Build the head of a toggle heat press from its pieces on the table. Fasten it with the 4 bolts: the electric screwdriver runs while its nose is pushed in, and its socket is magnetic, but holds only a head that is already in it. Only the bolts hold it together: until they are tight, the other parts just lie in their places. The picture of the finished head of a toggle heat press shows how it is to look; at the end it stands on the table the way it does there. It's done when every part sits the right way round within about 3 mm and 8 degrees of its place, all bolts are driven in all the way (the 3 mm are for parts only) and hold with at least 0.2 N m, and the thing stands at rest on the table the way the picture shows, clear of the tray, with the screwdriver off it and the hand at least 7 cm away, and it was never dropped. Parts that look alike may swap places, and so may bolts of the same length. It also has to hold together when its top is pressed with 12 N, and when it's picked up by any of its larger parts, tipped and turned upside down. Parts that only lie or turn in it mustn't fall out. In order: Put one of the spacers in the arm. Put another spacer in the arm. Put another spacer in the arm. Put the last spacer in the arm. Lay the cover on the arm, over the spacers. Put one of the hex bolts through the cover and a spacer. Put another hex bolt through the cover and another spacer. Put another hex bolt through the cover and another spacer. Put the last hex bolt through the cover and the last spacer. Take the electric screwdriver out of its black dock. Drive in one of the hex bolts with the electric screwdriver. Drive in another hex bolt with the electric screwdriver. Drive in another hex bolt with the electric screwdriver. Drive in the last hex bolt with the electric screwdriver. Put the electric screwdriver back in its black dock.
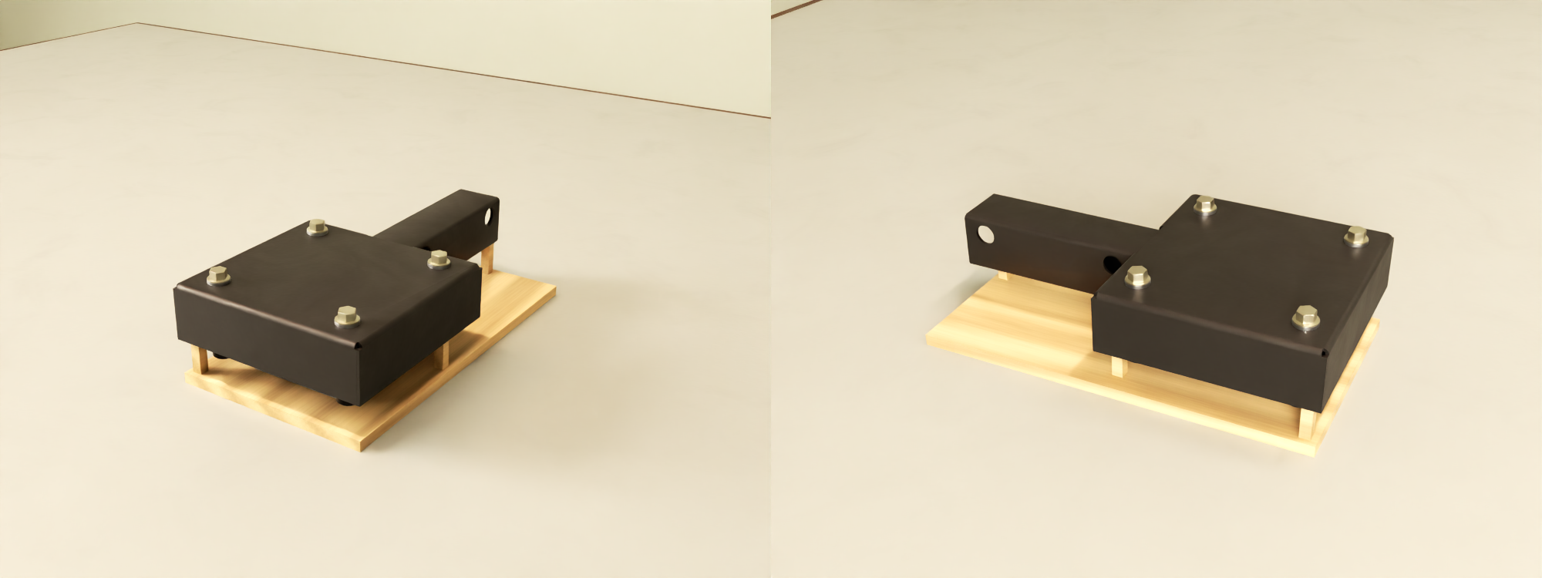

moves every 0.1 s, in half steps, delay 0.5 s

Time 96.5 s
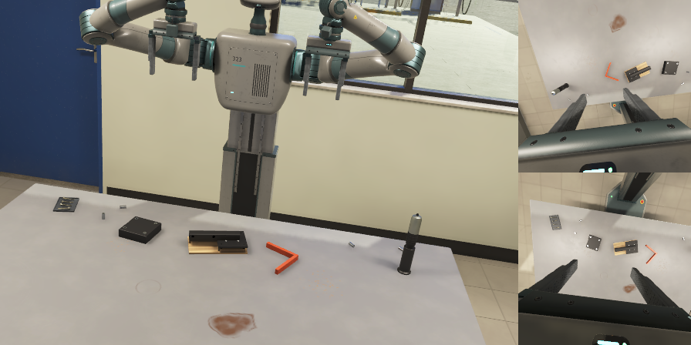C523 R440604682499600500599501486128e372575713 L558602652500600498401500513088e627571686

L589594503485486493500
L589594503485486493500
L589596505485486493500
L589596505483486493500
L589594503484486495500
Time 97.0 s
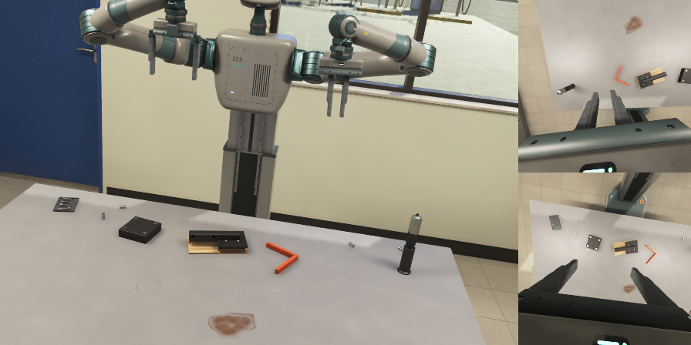C523 R441603682499600500599501486128e372575713 L571615653505600492400505506028e641573698

L587594503484486495500
L586594501484486495500
L586594501483486493500
L587594503483486493500
L585592506484486495500
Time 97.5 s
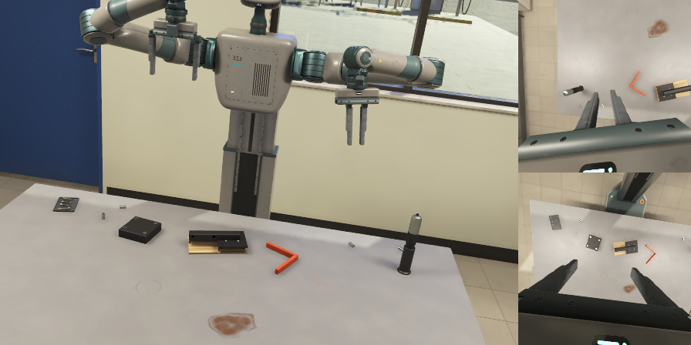C523 R441604682499600500599501486128e372574713 L592639653512597481401510493028e655586712

L581592512482488495500
L578590518482488495500
L571590533482488495500
L565590543482488497500
L558588556482488497500
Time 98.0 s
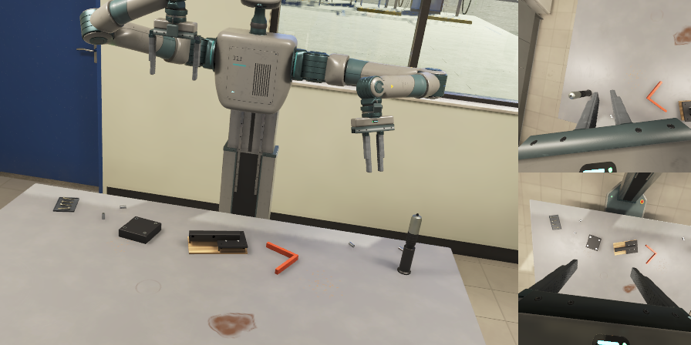C523 R441603682499600500599501486128e372574713 L612660653518594471403513481028e664597728

L555588564484488497500e513512571
L551590570484488497500
L553592570484488497500
L553590570482488499500
L553590570482488499500
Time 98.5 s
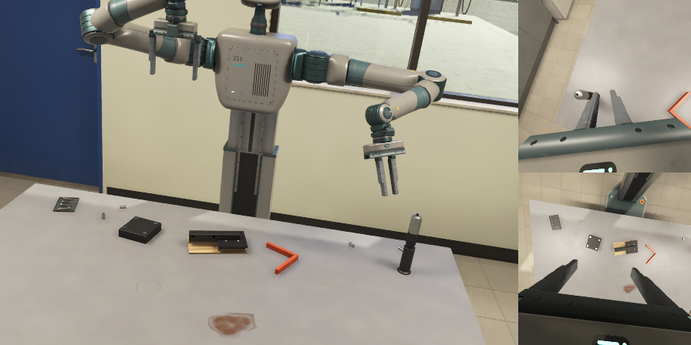C523 R441603682499600500599501486128e372574713 L629681657524589461405512470028e670603745

L553588570482488499500
L553588570482490499500e500498496
L553588568482490499500
L551590568482490499500
L547590563484490499500
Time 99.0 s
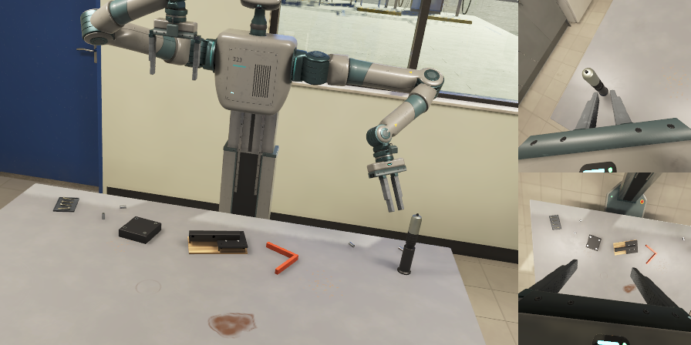C523 R441603682499600500599501486128e372575713 L640699670529583453408510461028e672604758

L542590555486492499500
L531584544488494499500e487550439
L522574530492496501500
L509554519e490546469
Re500496500 L503532510498498500500
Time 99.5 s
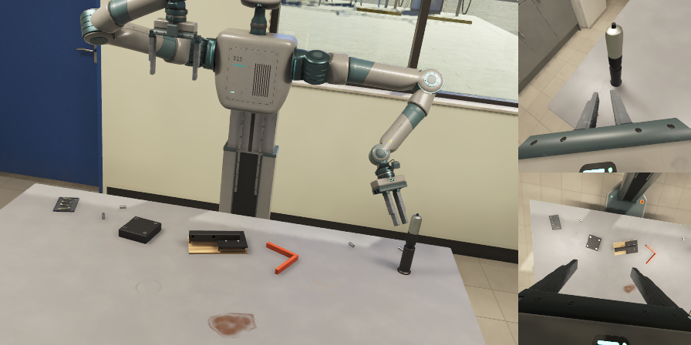C523 R441603682499600500599501486128e372575712 L654722686534576444412504452028e672605758

L500516506e496518494
hold
hold
L498496500
hold
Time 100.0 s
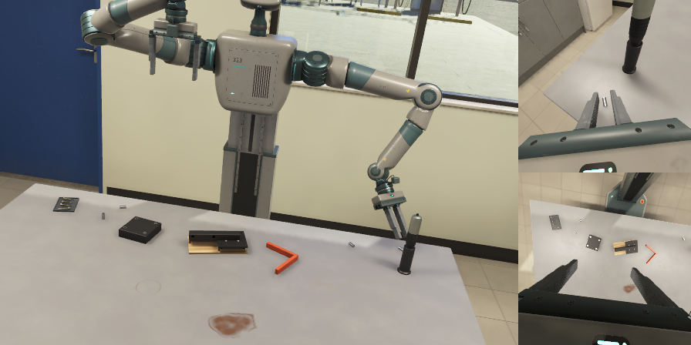C523 R441603682499600500599501486128e372575713 L660740695536571439414499448028e669614746

hold
hold
hold
hold
hold
